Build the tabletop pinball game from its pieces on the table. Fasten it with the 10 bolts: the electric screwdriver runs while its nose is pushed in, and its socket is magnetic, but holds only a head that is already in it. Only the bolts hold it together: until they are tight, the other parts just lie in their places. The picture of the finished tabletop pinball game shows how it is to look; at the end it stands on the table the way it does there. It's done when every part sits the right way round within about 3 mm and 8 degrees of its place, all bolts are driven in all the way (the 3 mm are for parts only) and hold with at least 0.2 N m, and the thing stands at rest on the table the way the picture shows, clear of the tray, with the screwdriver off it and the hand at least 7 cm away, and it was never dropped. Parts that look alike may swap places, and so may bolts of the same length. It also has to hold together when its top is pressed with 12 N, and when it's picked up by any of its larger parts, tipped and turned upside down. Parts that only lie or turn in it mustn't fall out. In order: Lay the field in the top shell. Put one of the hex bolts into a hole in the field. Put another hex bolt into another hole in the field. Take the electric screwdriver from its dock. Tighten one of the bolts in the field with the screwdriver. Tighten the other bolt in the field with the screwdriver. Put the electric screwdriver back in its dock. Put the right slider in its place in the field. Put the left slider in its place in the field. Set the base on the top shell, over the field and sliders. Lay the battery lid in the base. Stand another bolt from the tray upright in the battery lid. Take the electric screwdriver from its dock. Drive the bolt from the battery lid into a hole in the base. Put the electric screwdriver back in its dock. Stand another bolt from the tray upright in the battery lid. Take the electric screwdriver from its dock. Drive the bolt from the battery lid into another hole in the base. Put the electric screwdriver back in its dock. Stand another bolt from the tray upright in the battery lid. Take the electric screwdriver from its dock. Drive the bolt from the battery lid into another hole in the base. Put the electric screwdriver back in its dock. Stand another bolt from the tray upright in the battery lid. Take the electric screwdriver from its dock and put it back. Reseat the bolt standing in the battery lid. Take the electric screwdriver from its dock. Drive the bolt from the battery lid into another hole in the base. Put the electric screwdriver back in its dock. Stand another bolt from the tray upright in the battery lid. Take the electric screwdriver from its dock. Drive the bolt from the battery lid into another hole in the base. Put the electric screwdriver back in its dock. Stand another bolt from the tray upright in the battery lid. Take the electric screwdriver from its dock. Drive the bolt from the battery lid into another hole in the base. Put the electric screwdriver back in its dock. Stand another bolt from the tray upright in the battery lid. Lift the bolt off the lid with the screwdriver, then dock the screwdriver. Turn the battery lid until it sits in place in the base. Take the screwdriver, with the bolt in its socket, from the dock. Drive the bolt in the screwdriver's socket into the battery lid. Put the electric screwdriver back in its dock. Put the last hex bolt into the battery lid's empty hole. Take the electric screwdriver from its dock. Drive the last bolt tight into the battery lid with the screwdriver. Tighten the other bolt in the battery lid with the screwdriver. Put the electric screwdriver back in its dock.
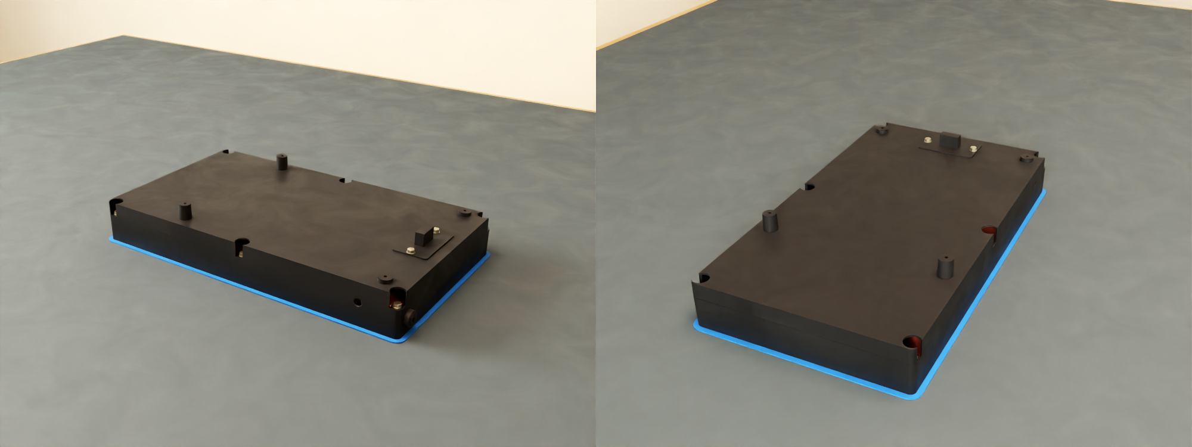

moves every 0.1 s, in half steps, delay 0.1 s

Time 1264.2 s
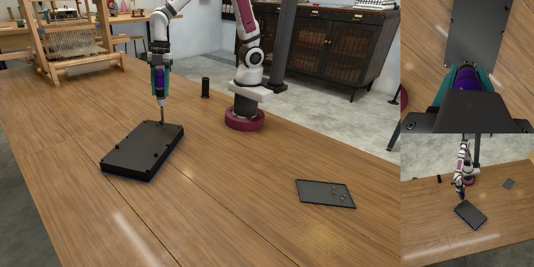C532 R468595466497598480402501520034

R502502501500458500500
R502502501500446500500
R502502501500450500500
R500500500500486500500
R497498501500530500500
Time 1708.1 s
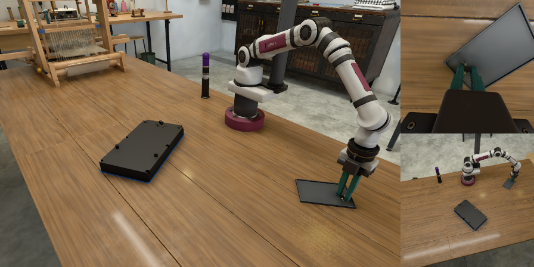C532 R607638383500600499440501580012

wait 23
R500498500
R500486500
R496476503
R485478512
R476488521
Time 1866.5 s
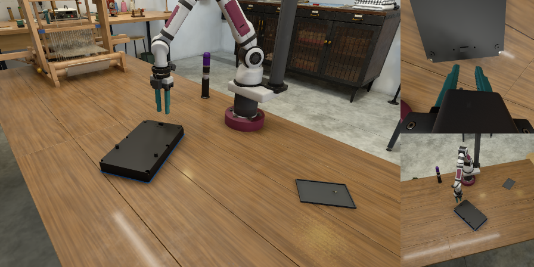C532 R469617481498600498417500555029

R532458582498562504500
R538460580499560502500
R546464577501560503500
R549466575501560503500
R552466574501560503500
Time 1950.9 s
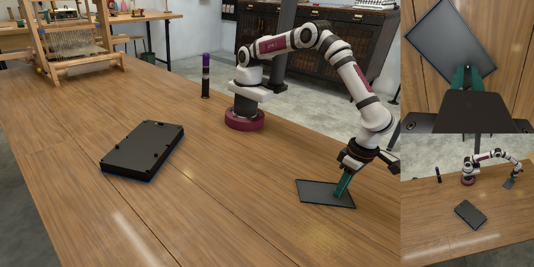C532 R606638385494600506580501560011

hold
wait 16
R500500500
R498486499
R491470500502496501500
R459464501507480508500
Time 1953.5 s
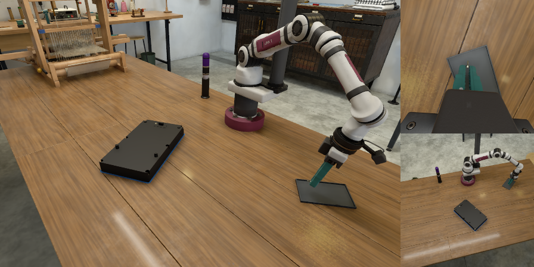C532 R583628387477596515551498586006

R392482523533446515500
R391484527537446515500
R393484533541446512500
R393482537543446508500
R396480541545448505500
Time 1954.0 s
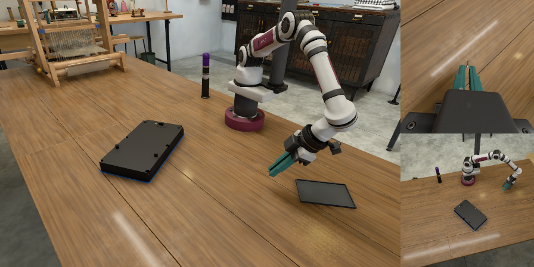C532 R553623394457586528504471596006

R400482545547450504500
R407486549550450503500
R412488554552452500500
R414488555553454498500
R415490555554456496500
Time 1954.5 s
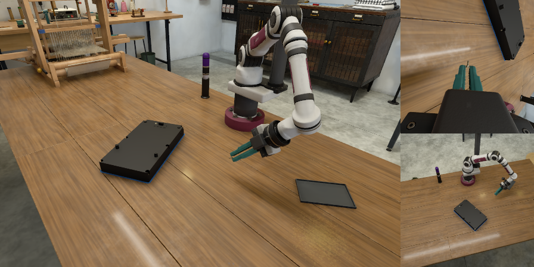C532 R527618407441571539464434566006

R419488557556458493500
R424486560556460491500
R431486564557460489500
R435490566558462487500
R437492566556464486500
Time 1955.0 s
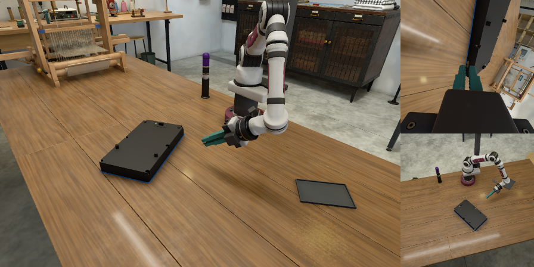C532 R506615423431555546441419508006

R438494567557464484500
R447494569558466483500
R455492569559468481500
R459494571559470481500
R458496573559470481500
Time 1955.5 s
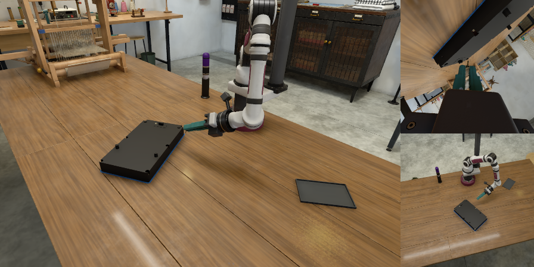C532 R491613441424542549436442450006

R459498571560470479500
R464498569559472476500
R470506563554476478500
R477516553545480483500
R488526532528488490500
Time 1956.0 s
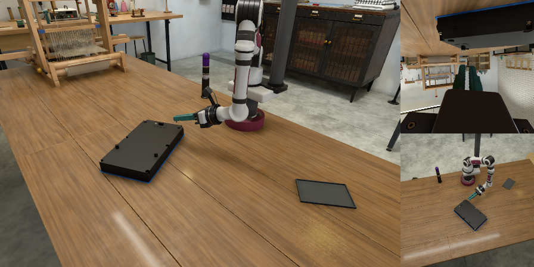C532 R481614459419533548447491416006

R496530512
R499520502
hold
hold
hold
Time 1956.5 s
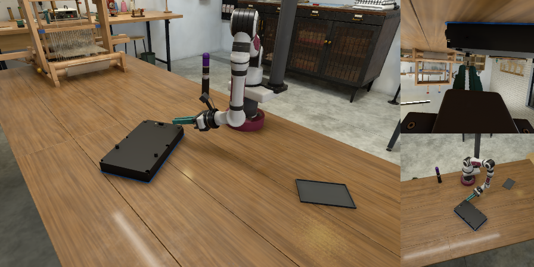C532 R480619462418531548449499414006

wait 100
R499500502
R492502507
R481506515
R472508519
R468508519
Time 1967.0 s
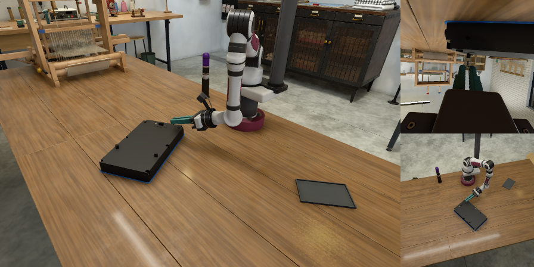C532 R477620464418531548449499414006

R467506517
R472504515500498500500
R484502510
hold
hold
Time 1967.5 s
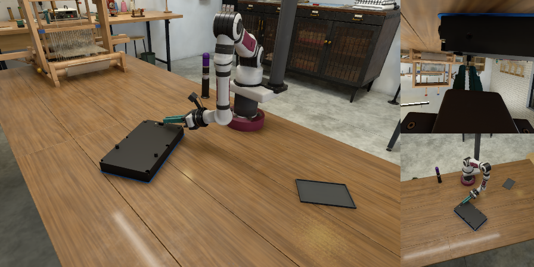C532 R470621468418532547450499414006

R500500500
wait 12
R500504500
R500510500
R500510500
R500508500
R500508500
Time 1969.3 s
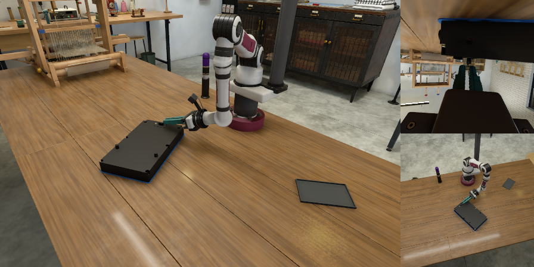C532 R470623468418531548450500413006

R500506500
R500504500
hold
hold
R503500499
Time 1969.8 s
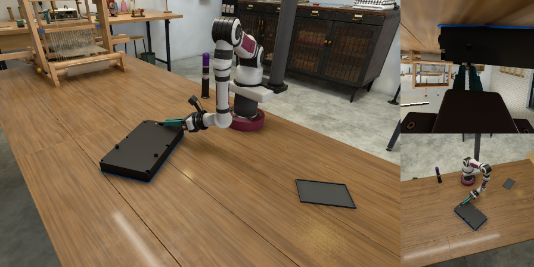C532 R470624468418531547450499413006

hold
R502500501
hold
hold
R500500500
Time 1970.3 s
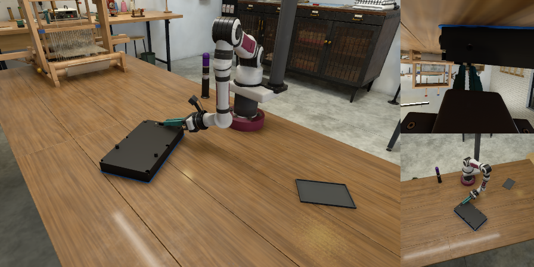C532 R470624468418531547450499413006

R499500497
hold
R502502501
R501504503
hold
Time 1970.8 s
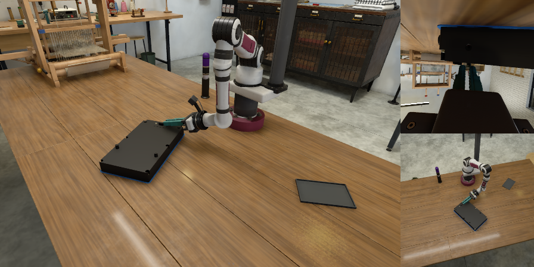C532 R470624468418531547450499413006

hold
hold
hold
hold
hold
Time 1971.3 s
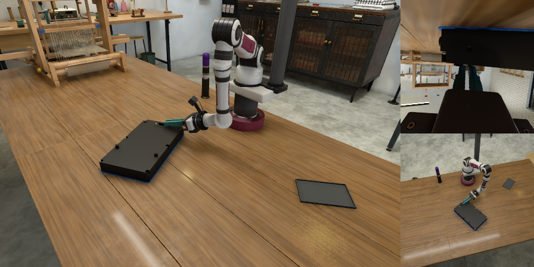C532 R470625468418531547450499413006

R502502501
R501504503
hold
R500502500
hold
hold
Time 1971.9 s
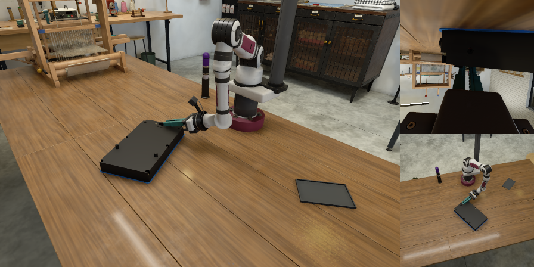C532 R470625469418531547450499413006

hold
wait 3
R502502501500500500514
R502502501500500500504
hold
hold
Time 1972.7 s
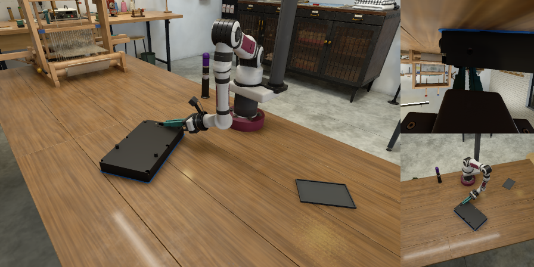C532 R470625469417531547450499413007

hold
hold
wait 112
R501498498
R510488494
R518476491
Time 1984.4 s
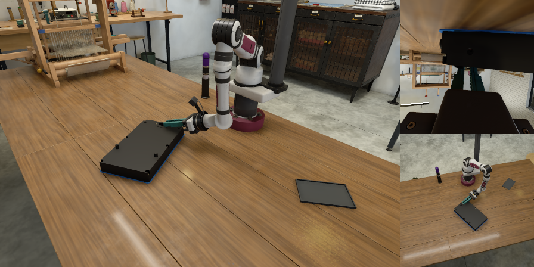C532 R471625468418531547450499413010

R517458493500502500500
R515444501496510500500
R512452524486530502500
R509468548476548503540
R509476561470558505540
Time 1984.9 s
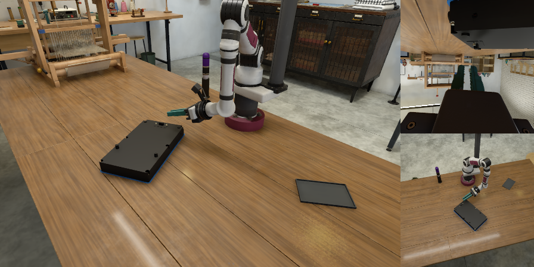C532 R475614471425535556438493422010

R512478565470560507540
R516476565470558510528
R522474567472558510500
R524476566472560510500
R526476567473560513500
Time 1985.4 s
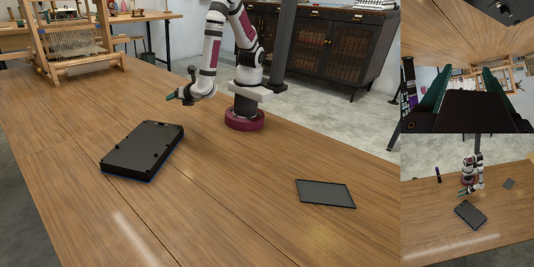C532 R480607489459551576409471471056

R529472566473558513500
R532470568475558514500
R535472567476558517500
R537474564477558518500
R539472560477558518500
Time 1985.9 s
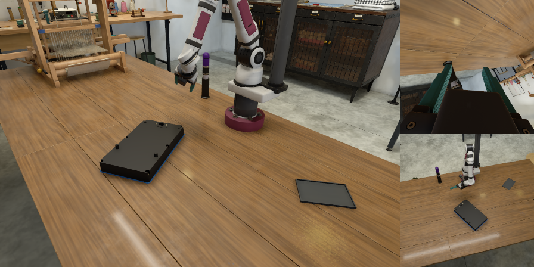C532 R489600508493568573414458530056

R540472559478558520500
R540474554480560521500
R540476550482560522500
R541478548484558523500
R541480548484558523500
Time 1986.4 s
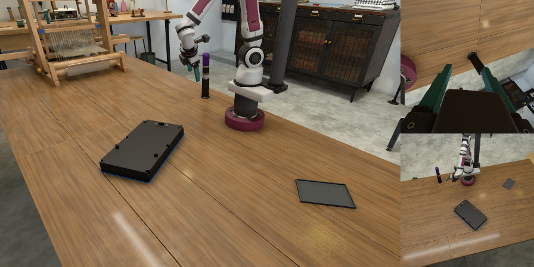C532 R500593523513583554454457578056

R536480548484558523500
R532478548485558524500
R532482548489558526500
R530486547489558526500
R529488549491558527500
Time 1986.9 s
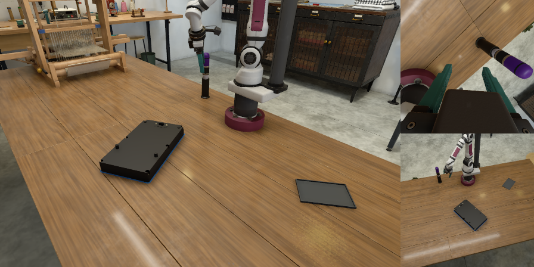C532 R510589535514594531512467594056

R526490549493558528500
R524494550493558528500
R523498552493558528500
R521502556496558529500
R516510557497554528500
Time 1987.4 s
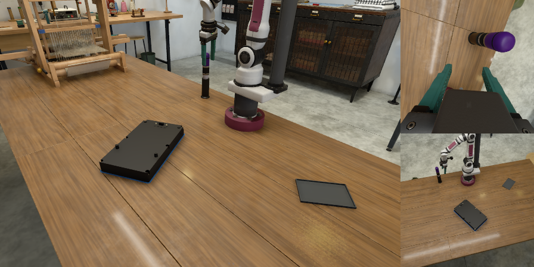C532 R517587548500599517566488574056

R507524557498546521500
R496536556501536516500
R485544551502520510500
R481548542
R484546532
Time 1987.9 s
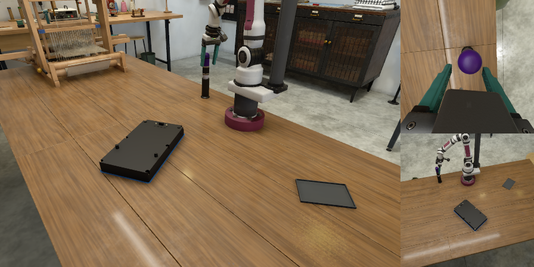C532 R516596563489598516587502549056

R489540521
R493534514
R495528511
R497516505
R499506502500500500460
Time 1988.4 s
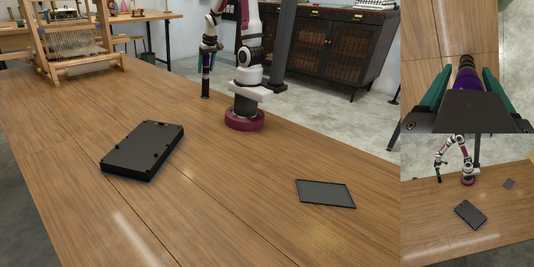C532 R513605568489598517587501549056

R500500500500500500460
R500500500500500500460
R500500500500500500460
R500500500500500500464
hold
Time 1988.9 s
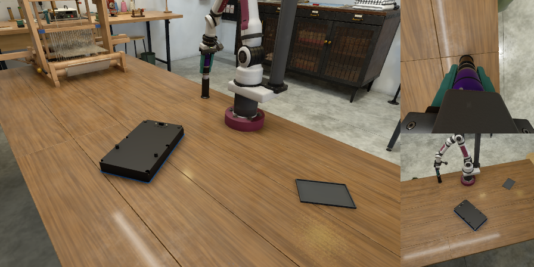C532 R513606568489598517587501549035

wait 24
R500490500
R500472500
R500448500
R499426502
R497416501
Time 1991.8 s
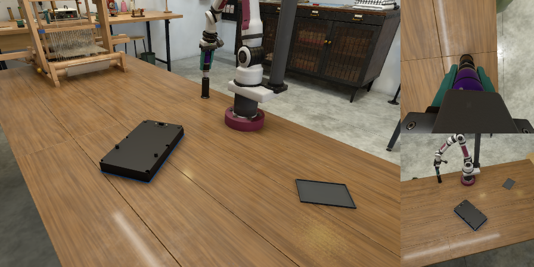C532 R513600567489598517587501549035

R498412499
R498416499
R497426501
R488440494500492500500
R471454478502480501500
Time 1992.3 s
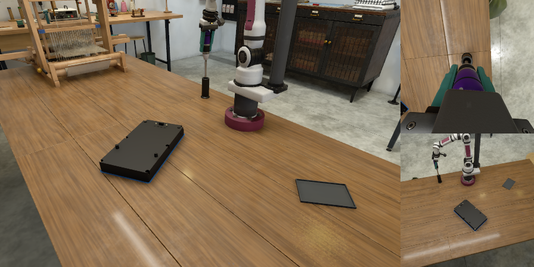C532 R513577567489598517587501549035

R454474458502464501500
R440498438500448500500
R431512424497438501500
R431514420497436501500
R435510417497436501500
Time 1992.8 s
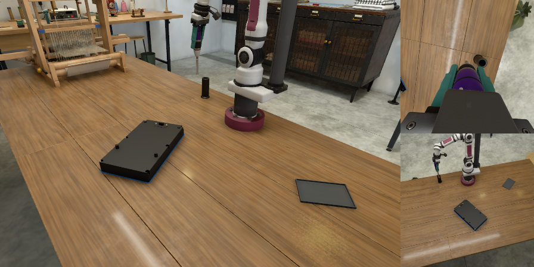C532 R500573555484598513563500578035

R442510412499436502500
R449510406499438502500
R452510401497438501500
R455512398496438500500
R461512397497438501500
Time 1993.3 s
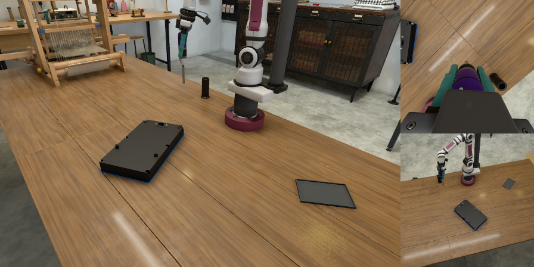C532 R484576531481598502509499600035

R465510397496438503500
R468510396496438503500
R472510396497440501500
R480510391497440501500
R484512391497438501500
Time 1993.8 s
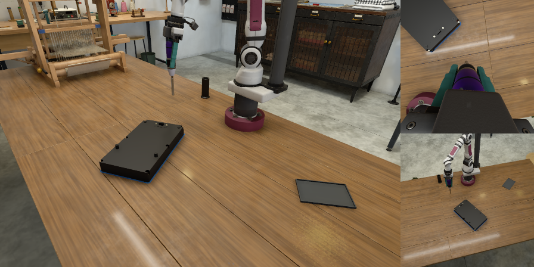C532 R474580503483598491453500588035

R489512395497438501500
R494514398496440500500
R497512400496442500500
R499516419497452501500
R502526452497472501500
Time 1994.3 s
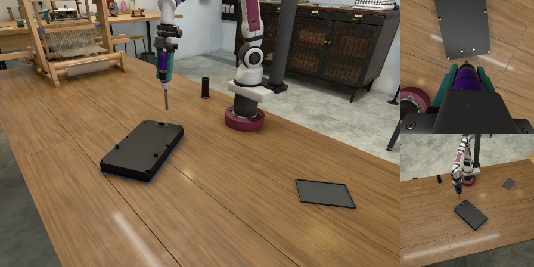C532 R470584474491598483413501550035

R504524479497488501500
R501512494500496500500
hold
hold
hold
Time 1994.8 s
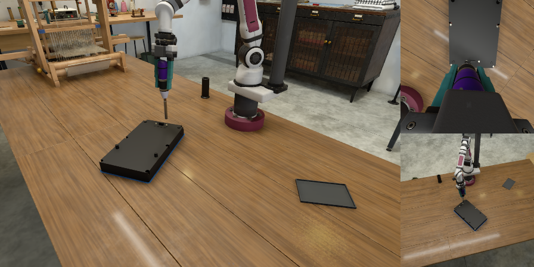C532 R471589467493598481407501537035

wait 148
R500500500
R501506503
R501510503
R500512500
R498510499
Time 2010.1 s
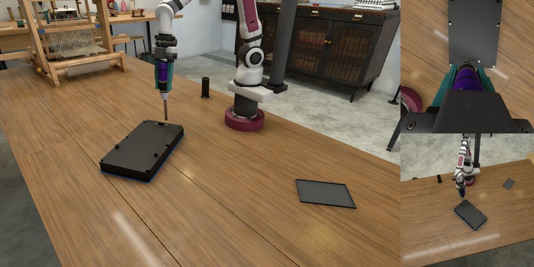C532 R471590467493598481407501537035

R500510500
R500508500
R498508499
R499508497
R501508498
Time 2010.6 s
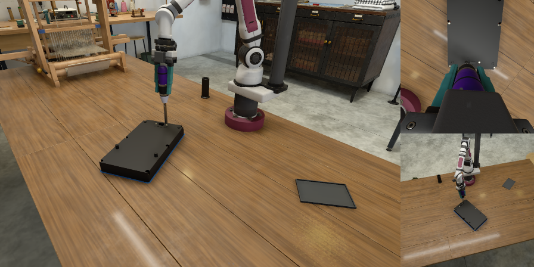C532 R470594467494598481407501537035

R503508499
R504510502
R501508503
R499510502
hold
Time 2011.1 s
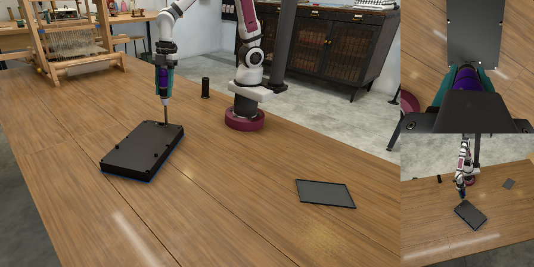C532 R471596467493598481407501537035

R498506499
R497504496
R499504497
R499508497
R502508496
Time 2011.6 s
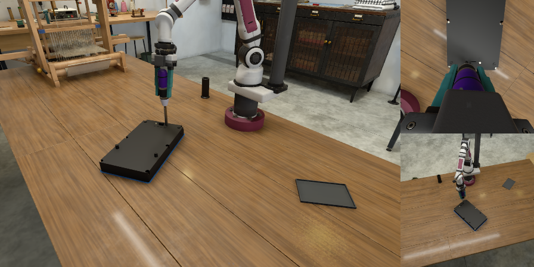C532 R470596467494598482407501537035

hold
R503506499
R502506501
R500506500
R500506500
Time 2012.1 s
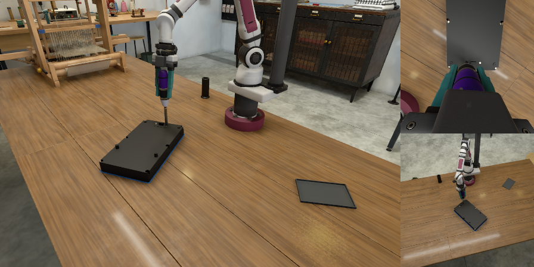C532 R471597467493598482407501537035

R498508499
hold
R499508497
hold
hold
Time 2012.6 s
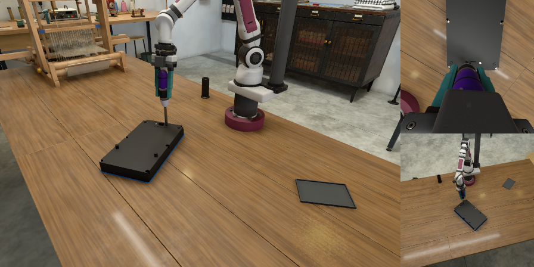C532 R470597467494598482407501537035

hold
hold
hold
R501508498
hold
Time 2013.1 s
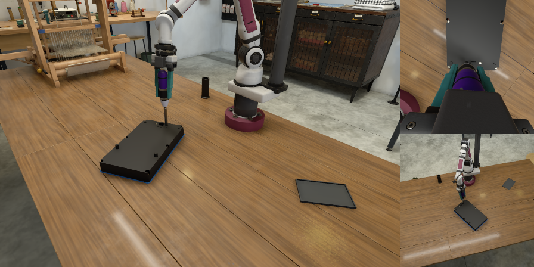C532 R470597467494598482407501537035

hold
hold
hold
hold
hold
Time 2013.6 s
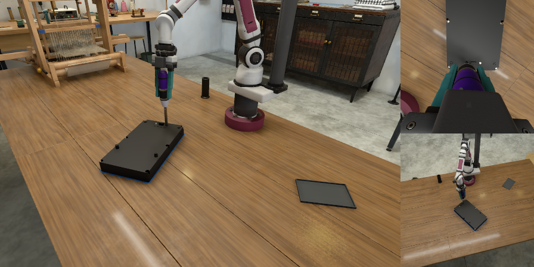C532 R470598467494598482407501537035

R500508500
hold
hold
hold
hold
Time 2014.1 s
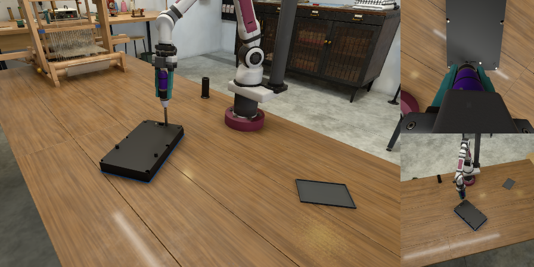C532 R470598467494598482407501537035

hold
hold
hold
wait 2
R501508498
hold
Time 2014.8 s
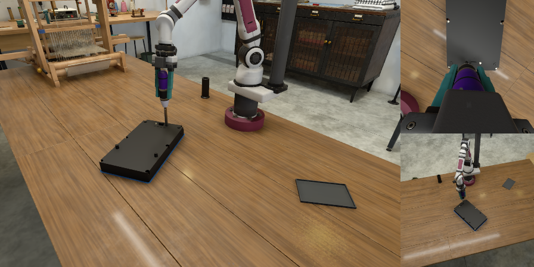C532 R470598467494598482407501537035

hold
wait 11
R499508497
R499502497
R499484497
R498470499
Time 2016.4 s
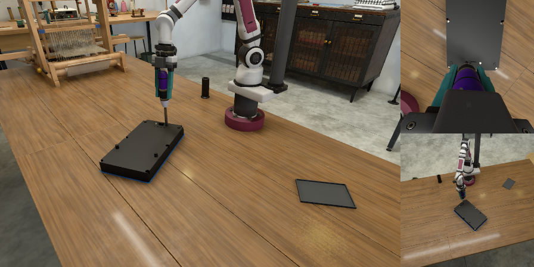C532 R470598467494598482407501537035

R498478499
hold
hold
hold
hold
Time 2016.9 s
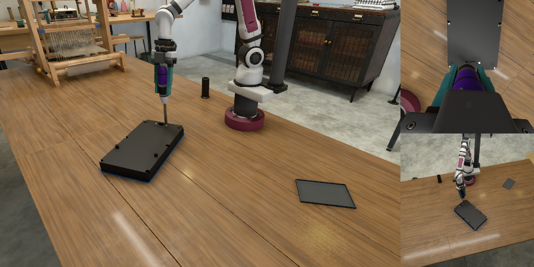C532 R470594467493598481407501537035

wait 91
R500496500
R500488500
R500476500
R487462504500502500500
R469452511498506499500
